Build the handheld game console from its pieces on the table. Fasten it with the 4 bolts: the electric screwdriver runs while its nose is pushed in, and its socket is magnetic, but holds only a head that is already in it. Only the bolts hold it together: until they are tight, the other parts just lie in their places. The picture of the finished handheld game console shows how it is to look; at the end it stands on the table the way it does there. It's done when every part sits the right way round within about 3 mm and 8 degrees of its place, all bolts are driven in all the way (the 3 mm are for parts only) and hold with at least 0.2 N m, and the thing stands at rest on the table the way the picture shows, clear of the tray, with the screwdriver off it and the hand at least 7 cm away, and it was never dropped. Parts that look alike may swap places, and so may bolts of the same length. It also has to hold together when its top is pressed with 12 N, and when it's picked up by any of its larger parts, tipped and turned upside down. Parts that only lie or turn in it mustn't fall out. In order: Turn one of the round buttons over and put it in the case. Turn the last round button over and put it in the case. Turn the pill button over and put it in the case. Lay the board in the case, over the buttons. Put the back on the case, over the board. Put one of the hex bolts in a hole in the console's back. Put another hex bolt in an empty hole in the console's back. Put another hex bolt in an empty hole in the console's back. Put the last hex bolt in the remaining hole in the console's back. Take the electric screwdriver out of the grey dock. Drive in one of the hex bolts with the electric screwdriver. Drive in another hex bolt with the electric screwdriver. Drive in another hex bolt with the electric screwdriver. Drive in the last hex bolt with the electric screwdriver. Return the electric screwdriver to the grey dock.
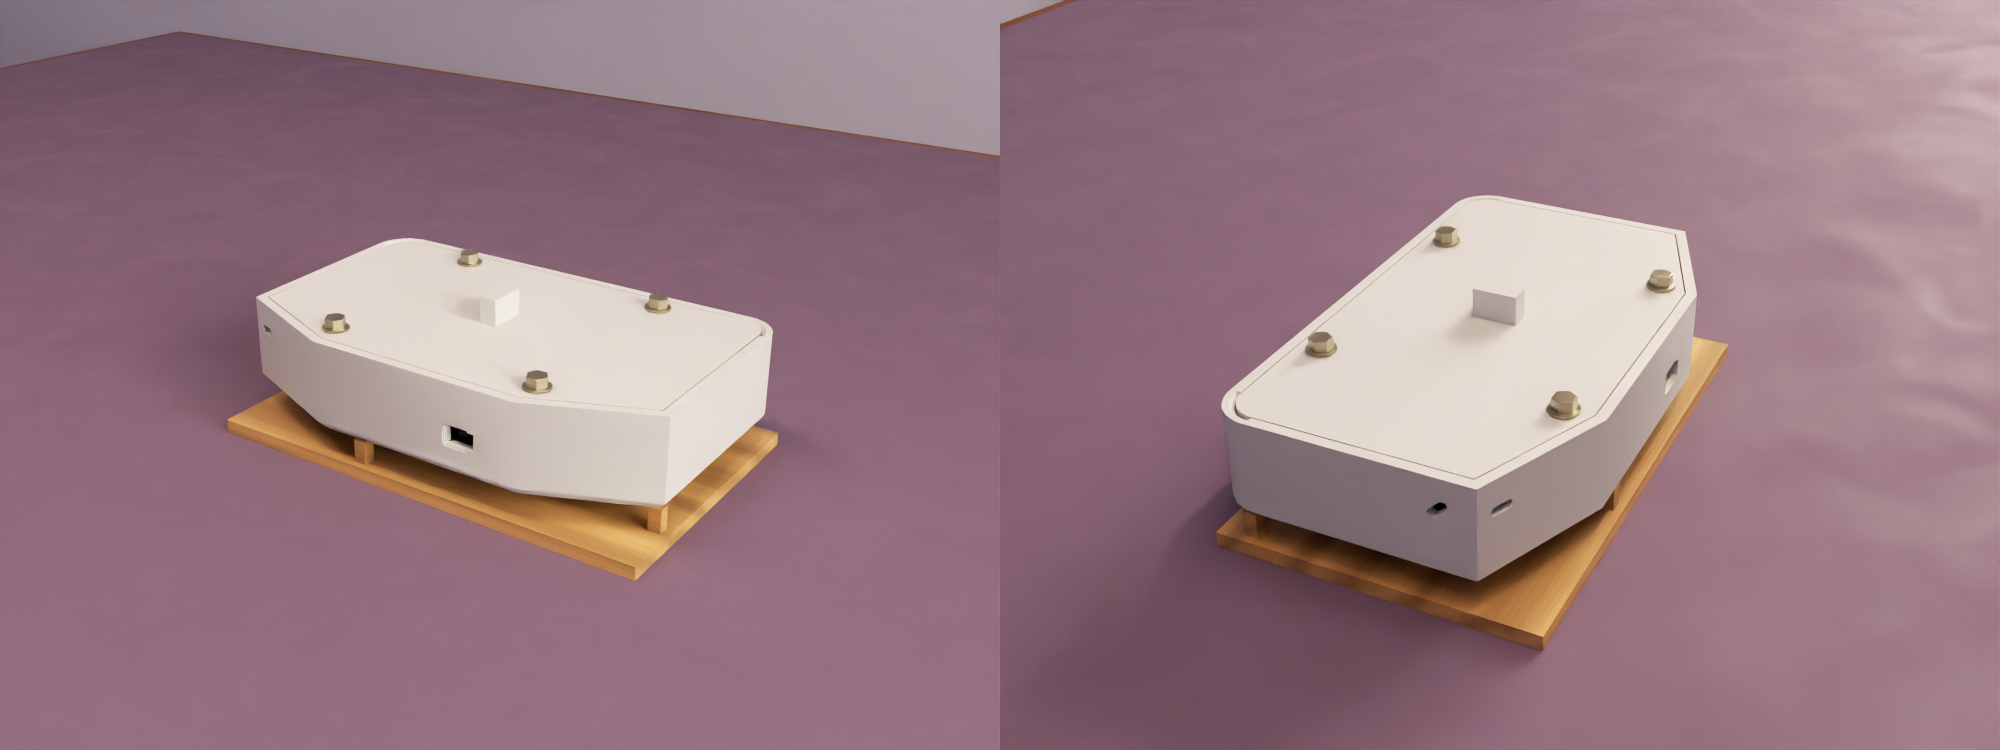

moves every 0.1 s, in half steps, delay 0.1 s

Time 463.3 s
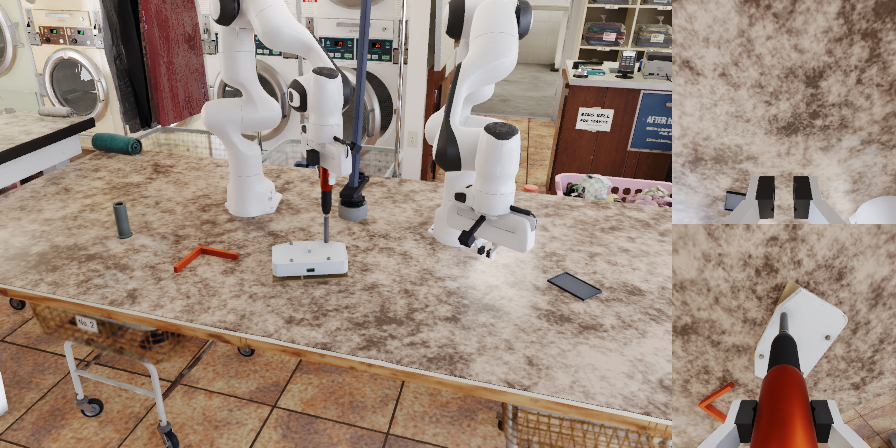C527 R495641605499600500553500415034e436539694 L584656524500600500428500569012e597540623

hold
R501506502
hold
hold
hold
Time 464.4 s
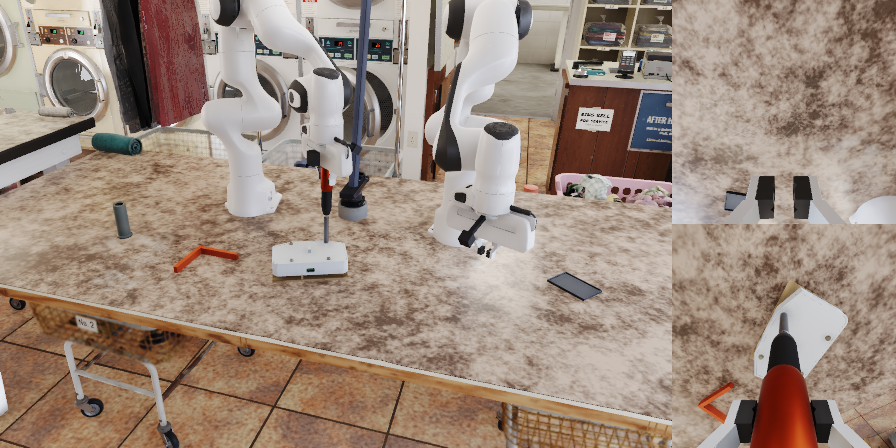C527 R495642605499600500553500415034e436539694 L584656524500600500428500569012e597540623

hold
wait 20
R500506500
R501492502499500498500
R501476502
R501478502498500501500
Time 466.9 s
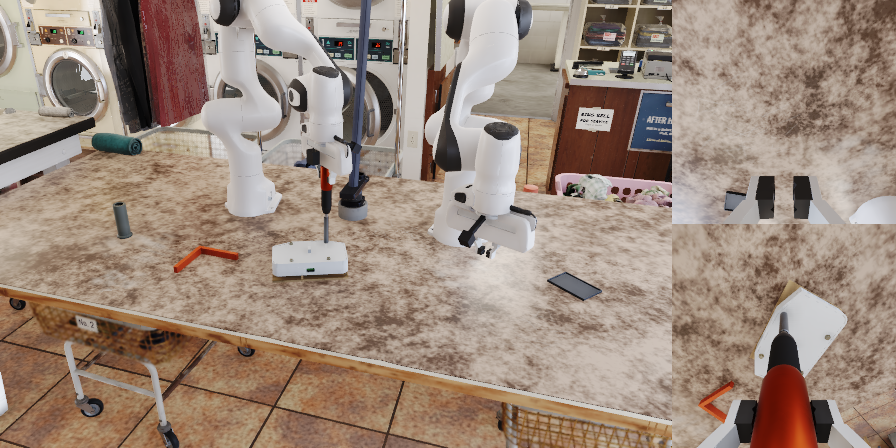C527 R495640605499600499553500415034e435539696 L584656524500600500428500569012e597540623

hold
hold
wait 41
R500494500
R503480501
R498464501
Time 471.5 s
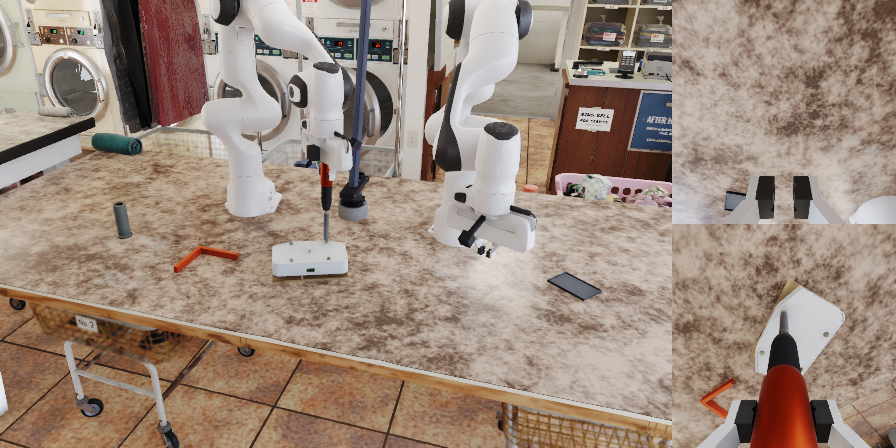C527 R495638605499600499553500415034e435539697 L584656524500600500428500569012e597540623

R480456492500504500500
R457458481502510499500
R431466467502516499500
R412474462500520500500
R403480461500522500500
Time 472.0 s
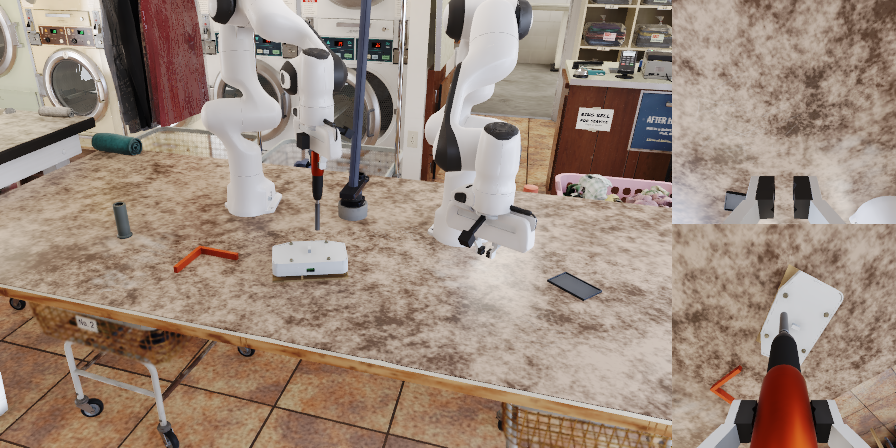C527 R484628600499600500546500411034e433539702 L584656524500600500428500569012e597540623

R402482463500522500500
R399482466498524501500
R397478469498524501500
R394478472500522500500
R394480477500522500500
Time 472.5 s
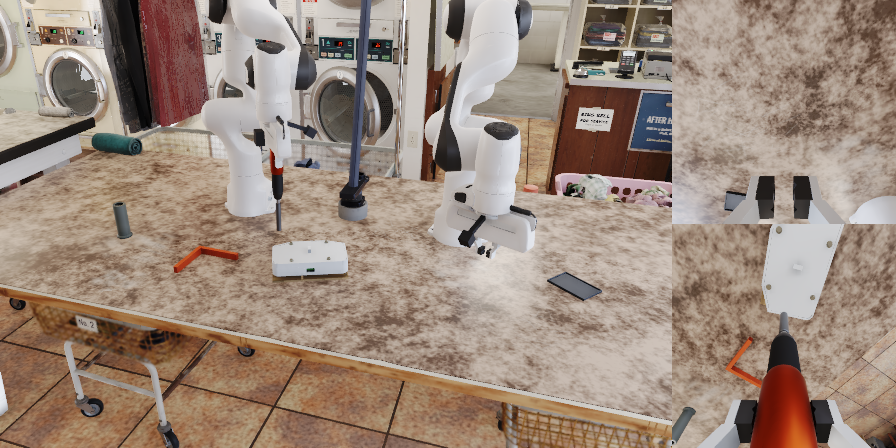C527 R457624591499600499526499403034e431539704 L584656524500600500428500569012e597540623

R393484481500524500500
R395486485500524500500
R394488494500522500500
R394490502498522501500
R393488509499524503500
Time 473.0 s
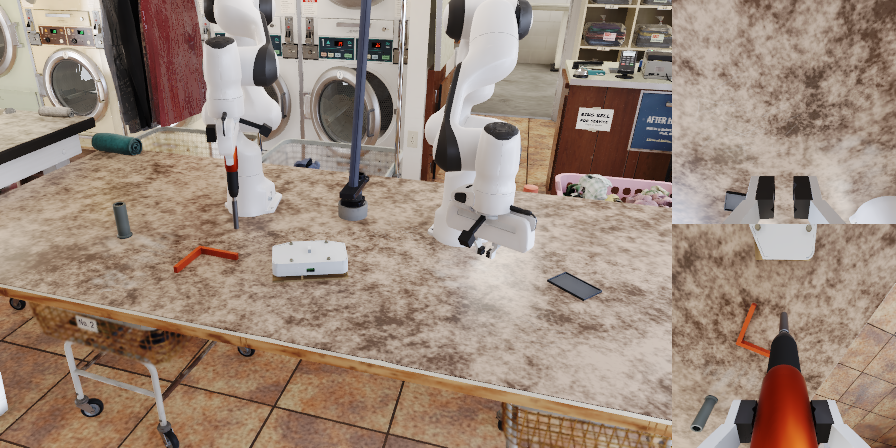C527 R431620588500600500507500400034e429538704 L584656524500600500428500569012e597540623

R390488514501524502500
R392488518500522500500
R393490522500522500500
R396490529500524500500
R398490537500524500500
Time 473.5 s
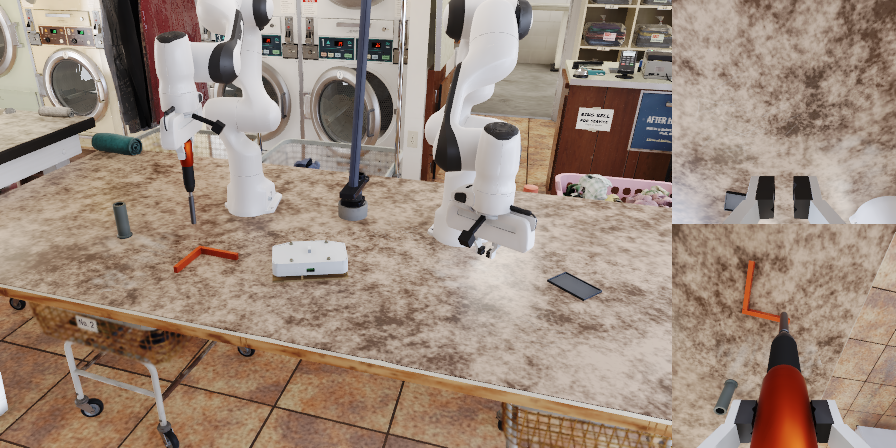C527 R400618592500600499484499401034e428539707 L584656524500600500428500569012e597540623

R401490544500524500500
R405492549501524502500
R411496553500524500500e508502510
R413498555500524500500
R414498561500524500500
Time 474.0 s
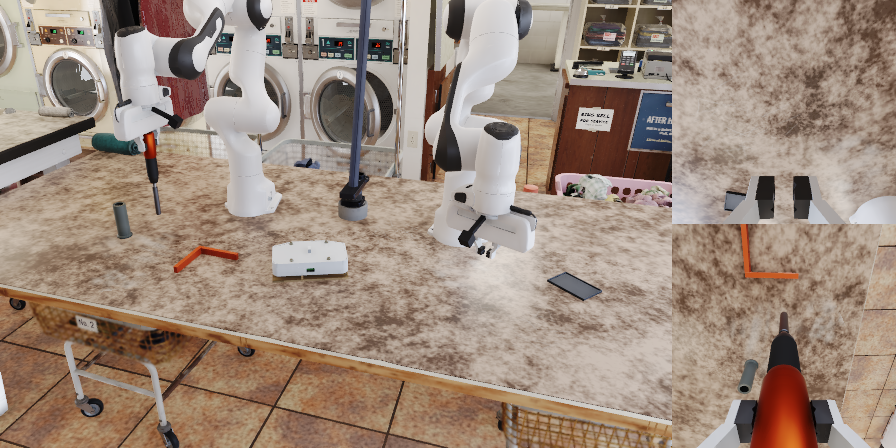C527 R377616603500600499464499407034e428539710 L584656524500600500428500569012e597540623

R416496567501524502500
R417496570502524499500
R418496572502524499500
R421498577500524500500
R428502583501524502500
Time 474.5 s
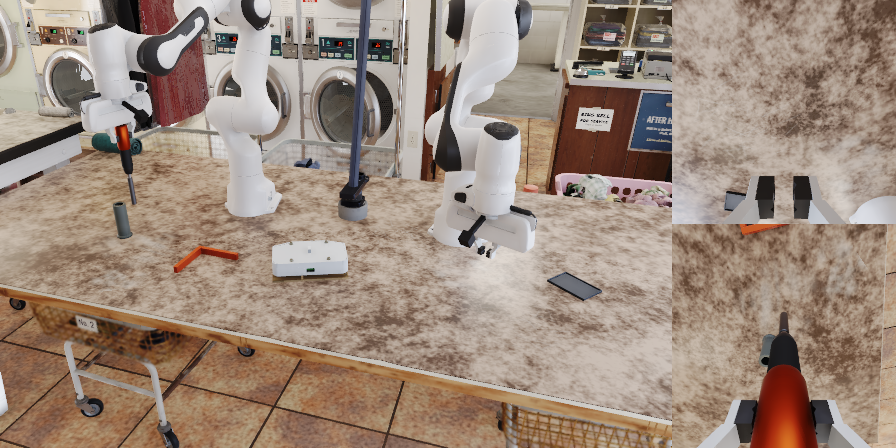C527 R354616621501600500444500417034e429540712 L584656524500600500428500569012e597540623

R433504586501524502500
R441506583500522500500
R450510569500518500500
R461520552502514499500
R477534530502510499500
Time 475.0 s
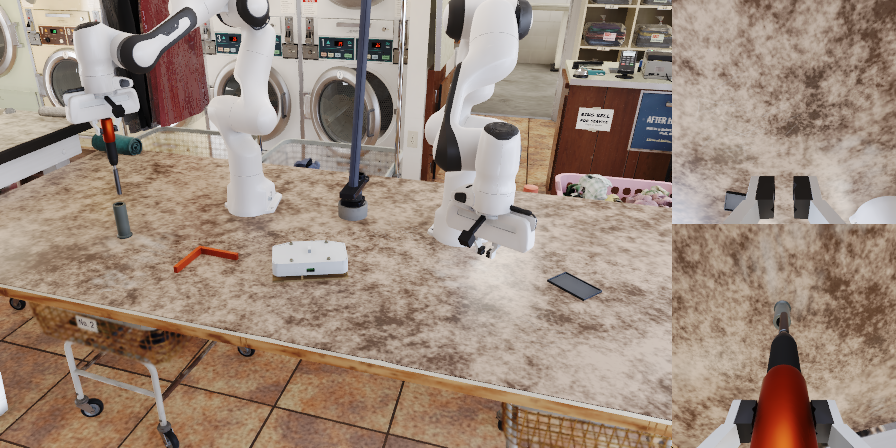C527 R336618644501600499428500431034e430540714 L584656524500600500428500569012e597540623

R490544514
R498550505
R499554503501500502500
R498558501
R500560500
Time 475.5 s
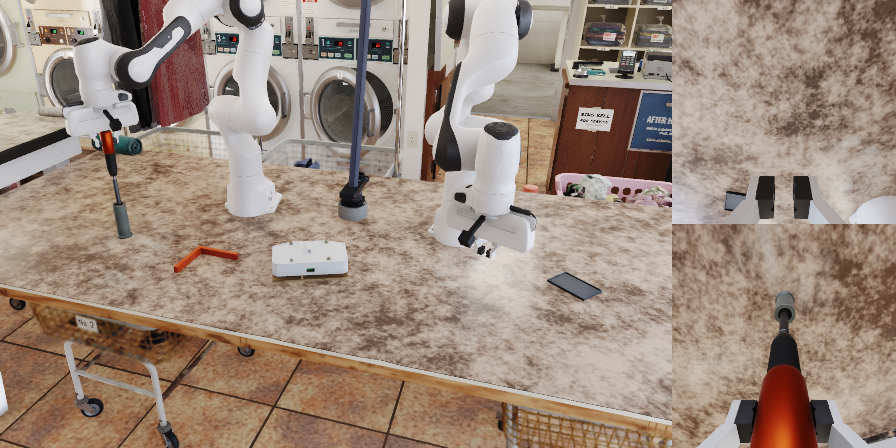C527 R334630647501600500425500433034e427539711 L584656524500600500428500569012e597540623

R503564501
R503562503
R501550502
R500536500
R499524498
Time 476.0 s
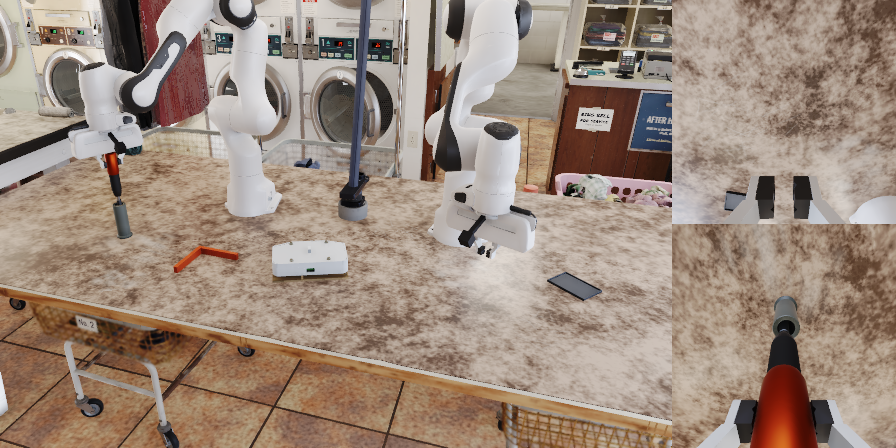C527 R334647648501600500425500433034e421539704 L584656524500600500428500569012e597540623

R499518498
R497516499
R500516500
R500514500
R500512500
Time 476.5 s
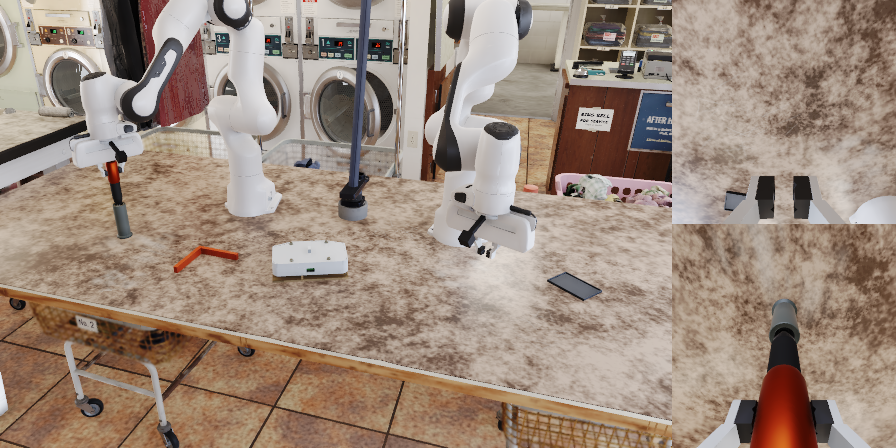C527 R333652647501600500425500433034e418539701 L584656524500600500428500569012e597540623

hold
hold
hold
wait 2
R498502501502500499524
hold
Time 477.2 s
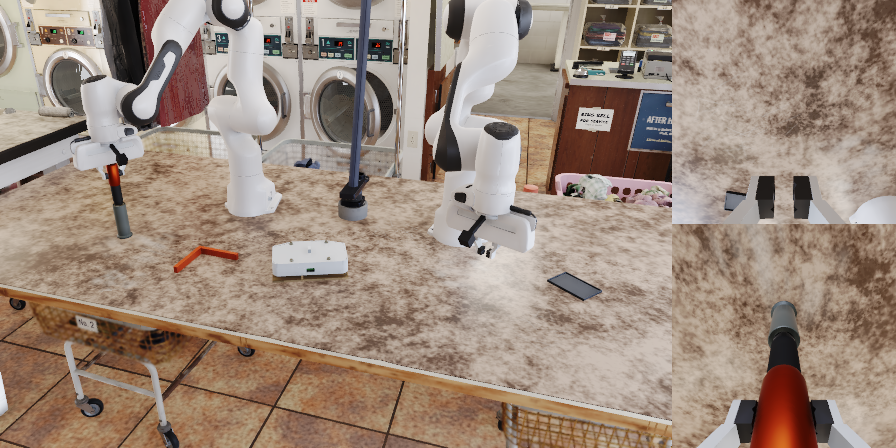C527 R333654647501600499425500433037e417539700 L584656524500600500428500569012e597540623

hold
hold
R502492499
R501478497
R499464498
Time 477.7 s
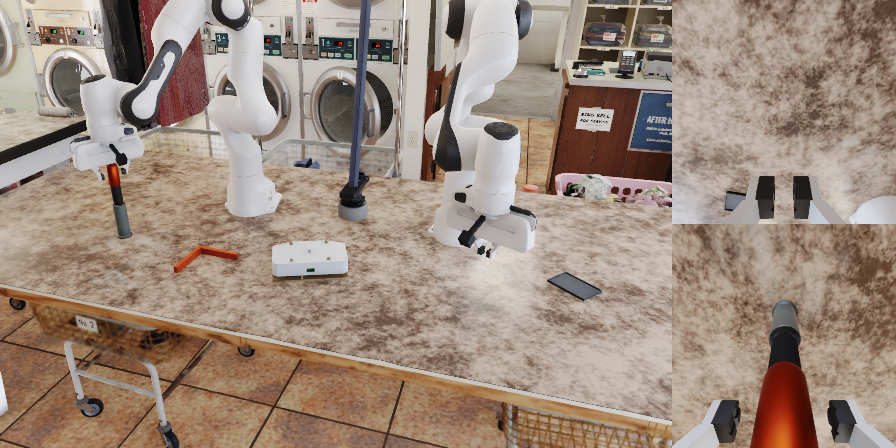C527 R333652647501600500425500433058e418539701 L584656524500600500428500569012e597540623

R501458502
R501456502
R500452500
R500448500
R500442500
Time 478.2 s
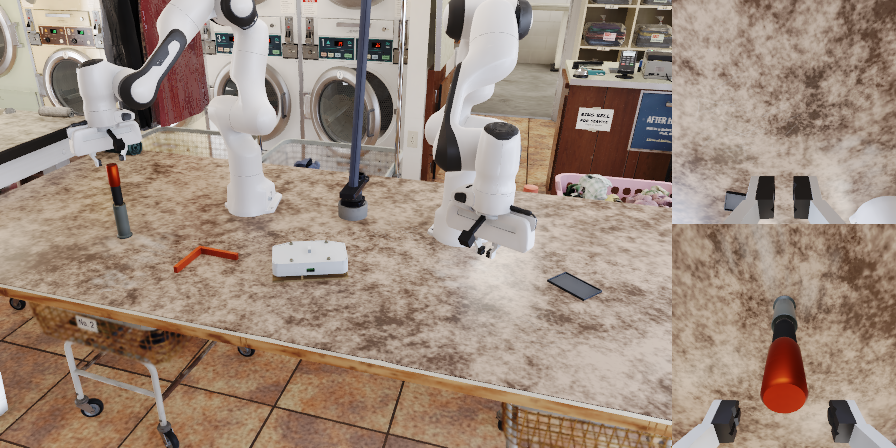C527 R333639647501600500425500433058e424539708 L584656524500600500428500569012e597540623

R500446500
R500458500
R500476500
hold
hold
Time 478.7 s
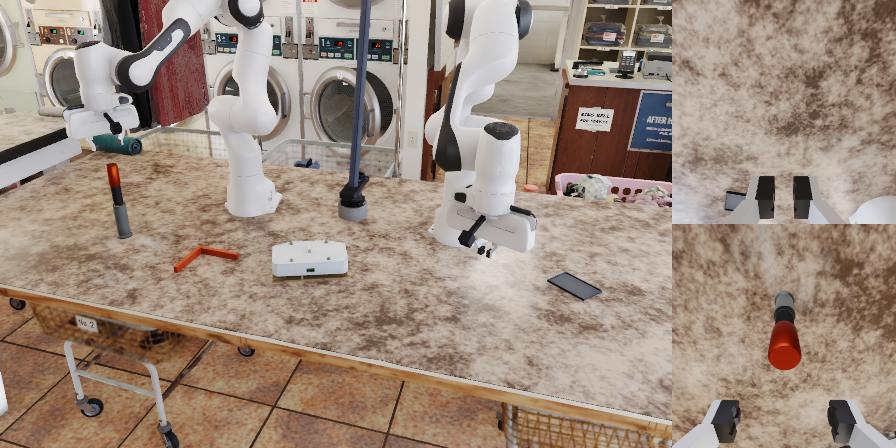C527 R333630647501600500425500433058e427539711 L584656524500600500428500569012e597540623

hold
hold
hold
hold
hold
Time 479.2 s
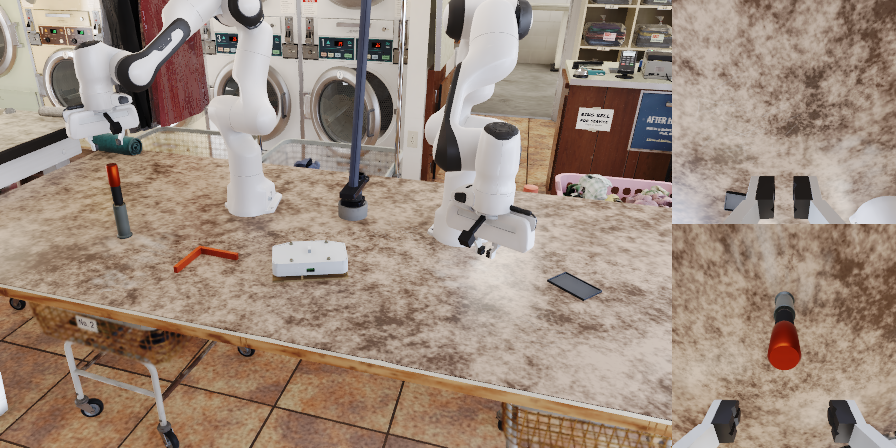C527 R333630647501600500425500433058e427539711 L584656524500600500428500569012e597540623

hold
hold
hold
hold
hold
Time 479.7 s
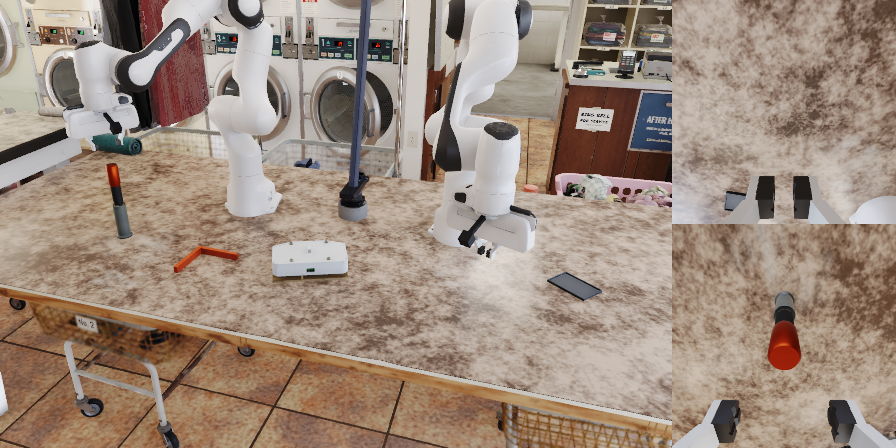C527 R333630647501600500425500433058e427539711 L584656524500600500428500569012e597540623

done
